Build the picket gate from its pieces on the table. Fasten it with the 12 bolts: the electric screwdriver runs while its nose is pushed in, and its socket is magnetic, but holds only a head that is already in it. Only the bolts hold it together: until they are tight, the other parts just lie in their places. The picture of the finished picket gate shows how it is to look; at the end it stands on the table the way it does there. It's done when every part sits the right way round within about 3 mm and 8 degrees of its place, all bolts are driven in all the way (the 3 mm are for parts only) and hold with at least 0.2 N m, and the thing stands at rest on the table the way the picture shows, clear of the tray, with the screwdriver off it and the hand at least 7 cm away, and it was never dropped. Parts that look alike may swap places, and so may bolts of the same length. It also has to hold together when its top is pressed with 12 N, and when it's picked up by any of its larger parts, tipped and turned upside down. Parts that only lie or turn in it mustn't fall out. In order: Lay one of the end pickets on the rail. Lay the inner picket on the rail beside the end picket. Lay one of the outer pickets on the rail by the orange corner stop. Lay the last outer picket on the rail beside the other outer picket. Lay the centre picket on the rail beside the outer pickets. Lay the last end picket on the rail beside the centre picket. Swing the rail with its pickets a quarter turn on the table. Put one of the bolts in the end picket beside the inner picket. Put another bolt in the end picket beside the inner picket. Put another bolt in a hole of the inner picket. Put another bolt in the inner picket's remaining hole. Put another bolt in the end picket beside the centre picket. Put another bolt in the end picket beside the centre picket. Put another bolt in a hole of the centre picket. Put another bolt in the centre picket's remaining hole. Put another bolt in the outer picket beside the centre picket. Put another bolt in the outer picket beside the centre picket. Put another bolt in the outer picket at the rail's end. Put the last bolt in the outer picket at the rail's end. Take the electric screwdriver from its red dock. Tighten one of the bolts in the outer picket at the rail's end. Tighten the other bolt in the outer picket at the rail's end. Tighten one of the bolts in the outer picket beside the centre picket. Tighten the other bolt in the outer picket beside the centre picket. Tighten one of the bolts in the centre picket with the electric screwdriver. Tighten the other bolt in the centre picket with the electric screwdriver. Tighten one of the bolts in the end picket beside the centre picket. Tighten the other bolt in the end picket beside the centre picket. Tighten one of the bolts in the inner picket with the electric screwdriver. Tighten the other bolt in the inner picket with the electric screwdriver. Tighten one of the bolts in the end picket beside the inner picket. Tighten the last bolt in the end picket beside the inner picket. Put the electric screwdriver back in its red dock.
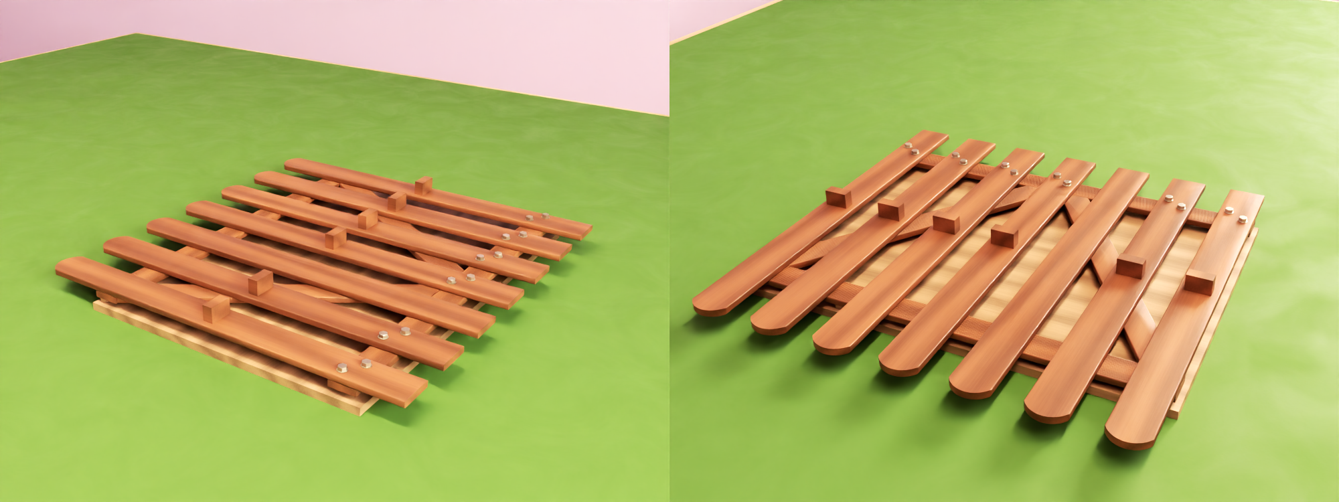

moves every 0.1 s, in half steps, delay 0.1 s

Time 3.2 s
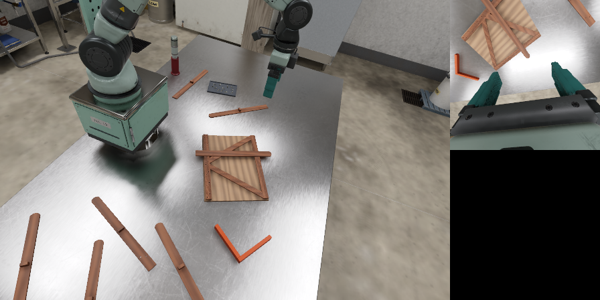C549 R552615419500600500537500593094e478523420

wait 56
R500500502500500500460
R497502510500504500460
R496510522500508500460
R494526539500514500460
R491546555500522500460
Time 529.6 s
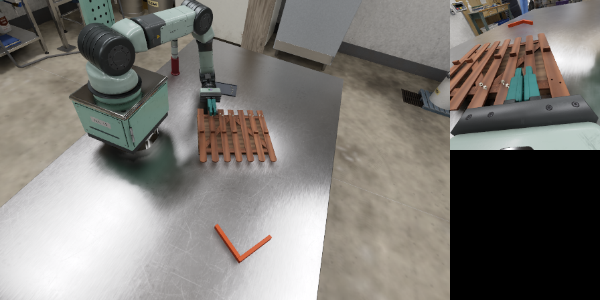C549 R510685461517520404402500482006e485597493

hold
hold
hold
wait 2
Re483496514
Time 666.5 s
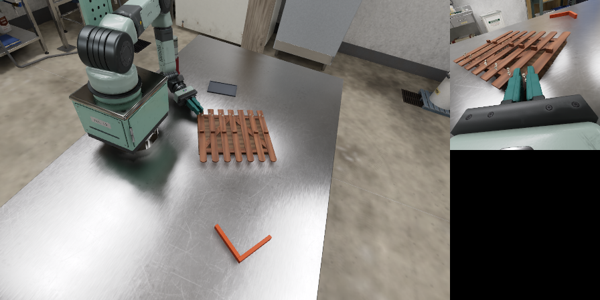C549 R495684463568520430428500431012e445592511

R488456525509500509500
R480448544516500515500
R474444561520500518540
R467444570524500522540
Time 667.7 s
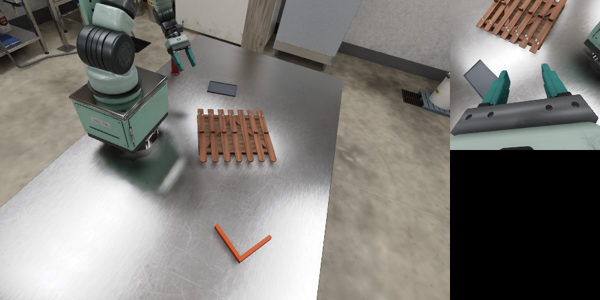C549 R477653501548573451428500430060e447539489

R464460580527500526500
R466462582527500526500
R466464582527500527500
R466464580527502527500
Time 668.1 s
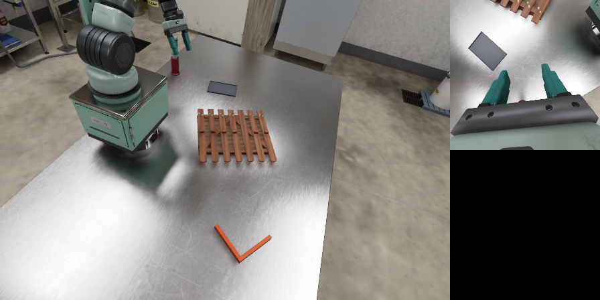C549 R470645518533588467429500430060e449533481

R465464578527502526500
R465468578529500525500
R467476576527500526500
R468482567522500522500
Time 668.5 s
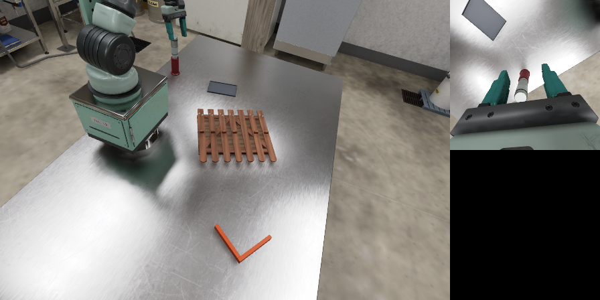C549 R462637534515598485428500431060e453531478

R473492555518500518500
R482504540513500513500
R488512525509500507500
R495518513504500504500
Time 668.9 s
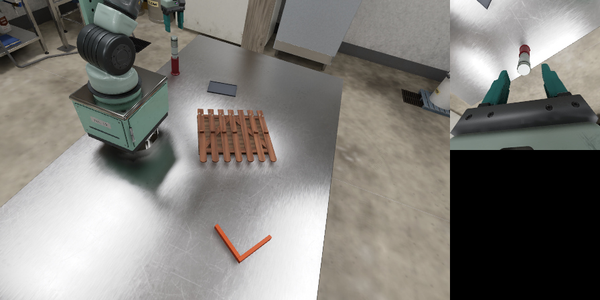C549 R457635546502600498428500431060e457533478

R500516504
hold
R500502500
hold
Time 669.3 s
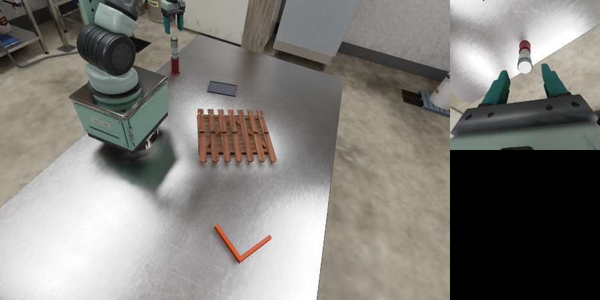C549 R456638548500600500428500431060e458535480

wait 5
R500506500
R500516500
R500536500
R500554502
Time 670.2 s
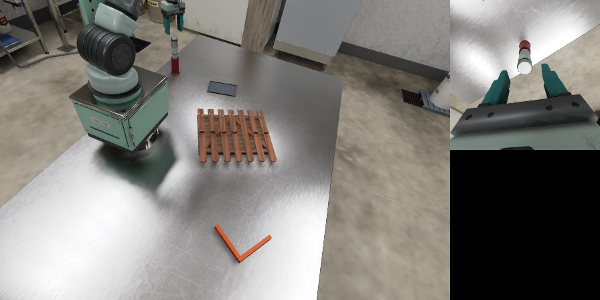C549 R456639548500600500428500431060e458535480

R500568502
R500574500
R502564498
R502548498
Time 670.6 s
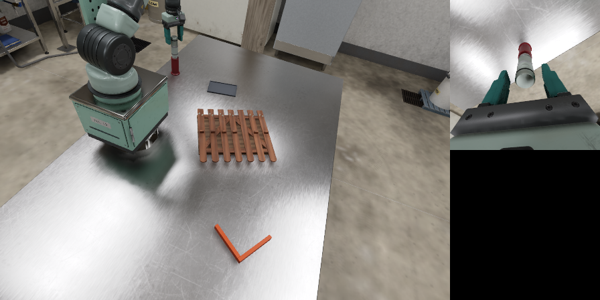C549 R456653548500600500428500431060e459542486

R500532500
R498522500
hold
R500504500
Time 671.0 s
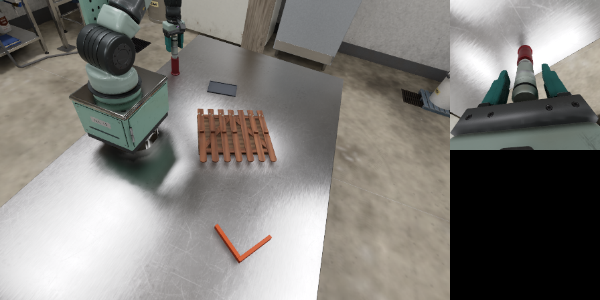C549 R456660548500600500428500431060e460546489

hold
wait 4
R500500500500500500460
R500500500500500500460
R500500500500500500460
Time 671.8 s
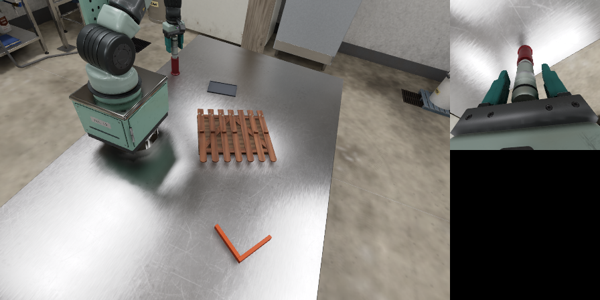C549 R456661548500600500428500431060e460546489

R500500500500500500460
R500500500500500500460
R500500500500500500490
R500500500500500500490
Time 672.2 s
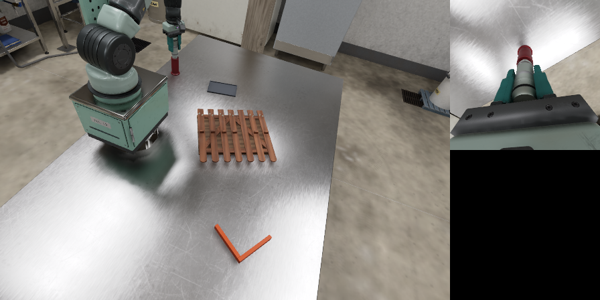C549 R456661548500600500428500431033e460546489

R500500500500500500490
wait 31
R500490500
R500478500
R500452498
R502428496e487458469
R502414500
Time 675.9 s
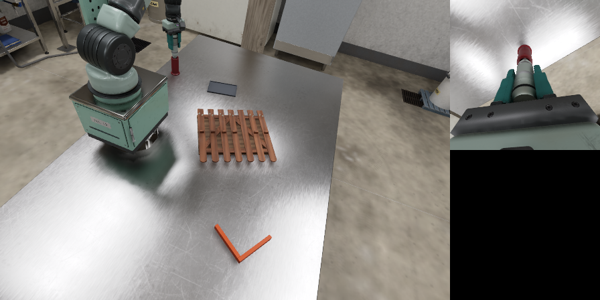C549 R456656548500600500428500431033e460543487

R500414502
R500428502
R500446500
R505466489500502500500
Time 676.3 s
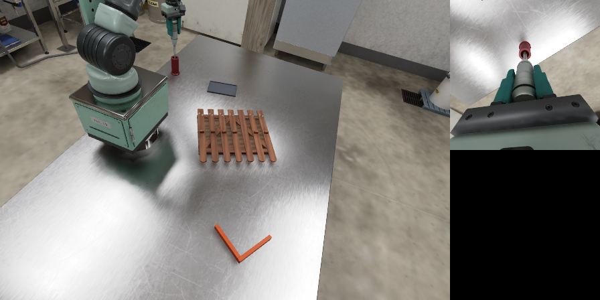C549 R457639547500600500428500431033e457535480

R515480472502506500500
R529492447500512500500
R541496424500518500500
R545502411500520500500
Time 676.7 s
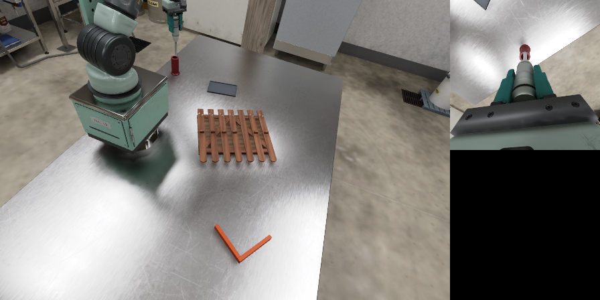C549 R460635542500600500425500434033e457530474

R545504405500522500500
R546508401498522500500
R548510401498522500500
R548510401500522500500
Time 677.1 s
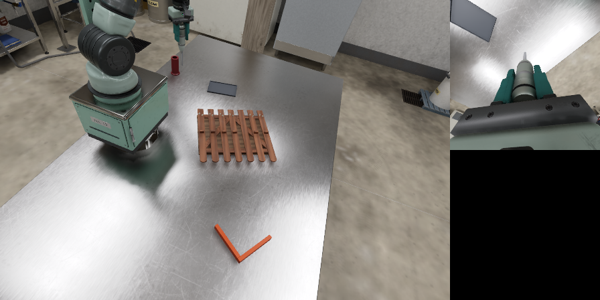C549 R469636522500600501416500446033e459523462

R548508401500522500500
R548510401500522500500
R548514399498522500500
R544516401498522500500
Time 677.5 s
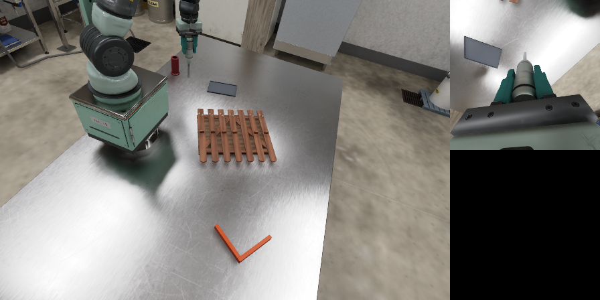C549 R480639501500600501408500461033e460518451

R542518399500522500500
R543516403500522500500
R543516407500522500500
R542516413498520500500
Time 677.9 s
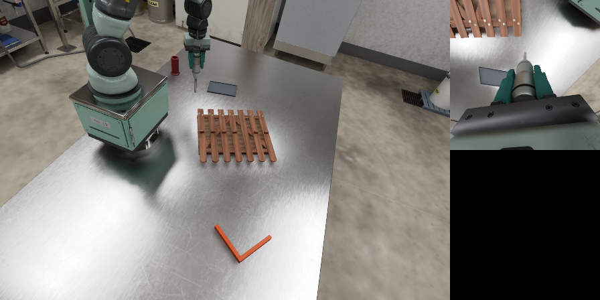C549 R489642480500600501403500476033e462517442

R537518426498516500500
R527518447500512500500
R517518466500508500500
R510516483
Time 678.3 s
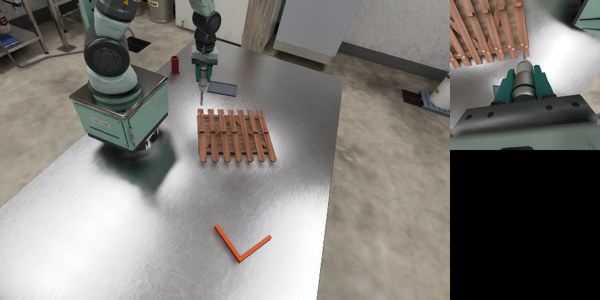C549 R496646465500600501401500488033e466517437

R503516494
R500512500
R500504502
hold
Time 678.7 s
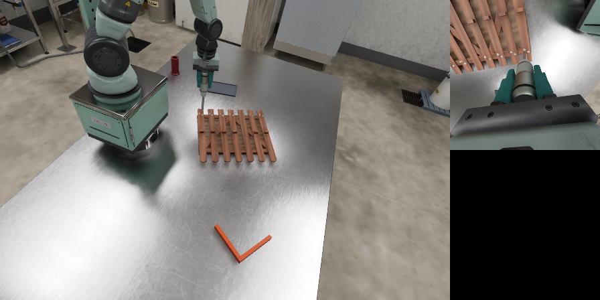C549 R498650463500600500401500489033e469519437

hold
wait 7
R500502496
R501510490
R501516490
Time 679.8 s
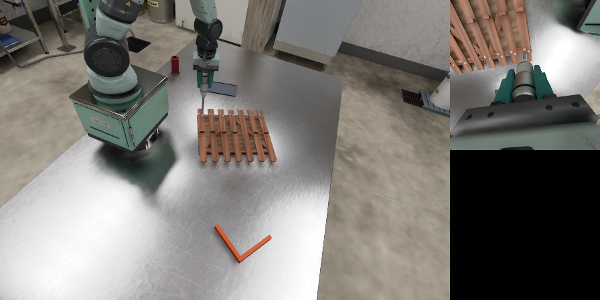C549 R498650462500600500401500489033e470519437

R500520496
R500520500
R500520500
R500518500
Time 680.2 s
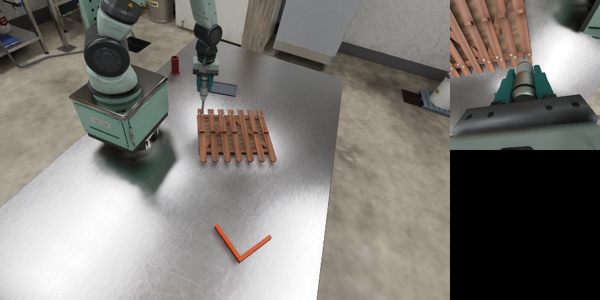C549 R498655461500600500401500489033e473521439

R500512500
R500510500
R498506500
hold
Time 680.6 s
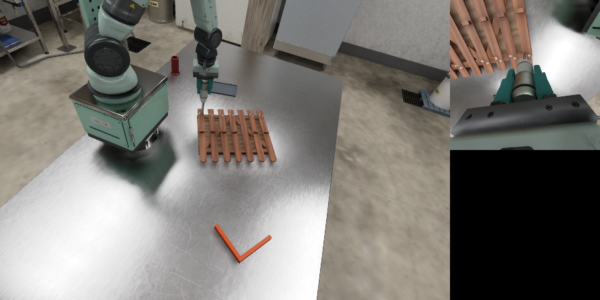C549 R498657461500600500401500489033e475523440

R498506500
hold
hold
R498506498
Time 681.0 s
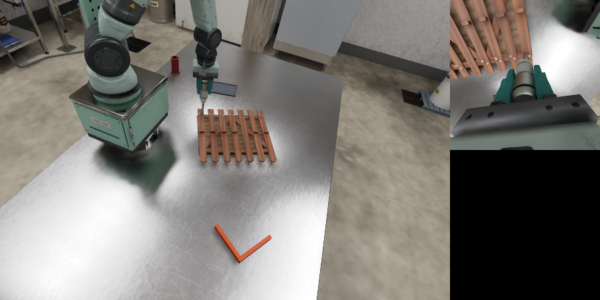C549 R498657461500600500401500489033e475523441

hold
hold
R500506500
R500508500
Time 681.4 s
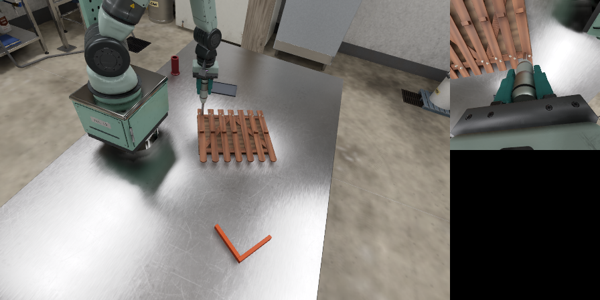C549 R498657461500600501401500489033e475523440

hold
hold
hold
hold
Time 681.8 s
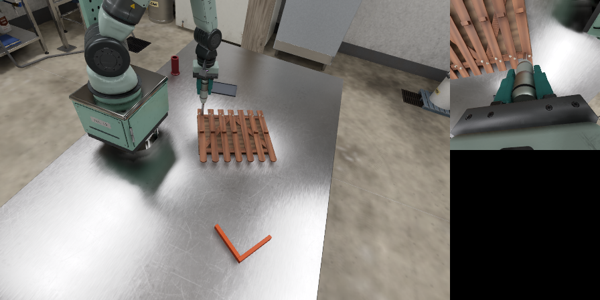C549 R498657461500600500401500489033e475523441

hold
R498506498
hold
hold
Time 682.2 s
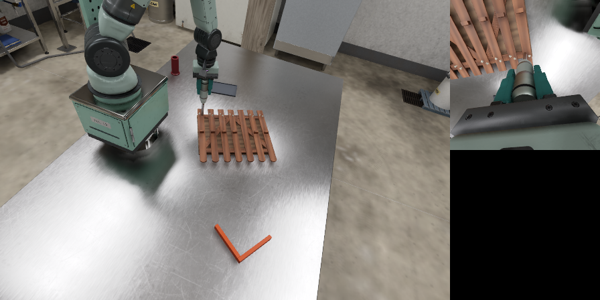C549 R498658461500600500401500489033e475523441

R498508500
hold
hold
R500506498500500500500
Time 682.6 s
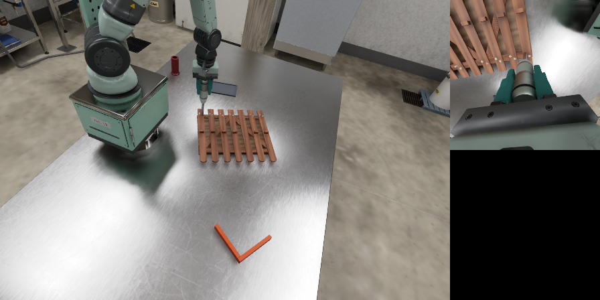C549 R498658461500600500401500489033e475523441

hold
hold
R498508500
hold
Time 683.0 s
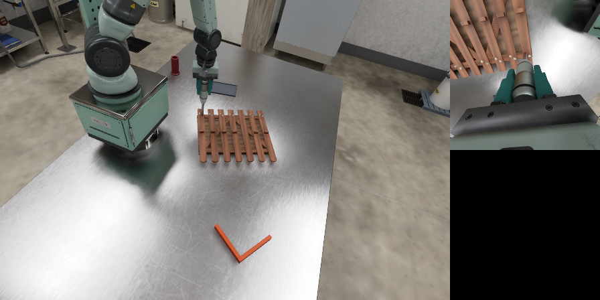C549 R498658461500600501401500489033e475523441

hold
R500506498
hold
hold
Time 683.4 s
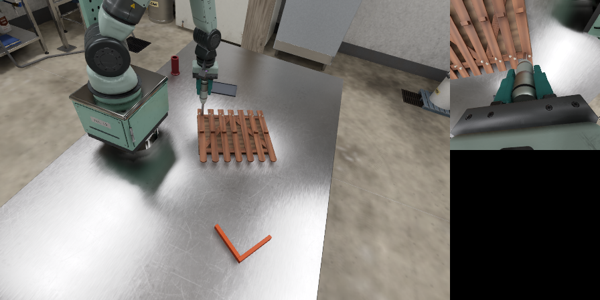C549 R498658461500600500401500489033e475523441

R500508500
hold
hold
hold
